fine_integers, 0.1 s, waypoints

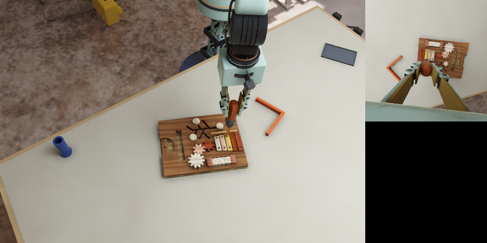R 649 -465 220, 2 -1 -100, -46 -89 0, 33. Base. Camera 1098 -937 1103, -47 29 -83, 54 84 -1
64863,-46482,21978,30508,-7373,276,3312,0,0,0

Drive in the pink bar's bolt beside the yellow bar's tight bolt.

64805,-46565,22683,30475,-7412,333,0,-17,13,-3
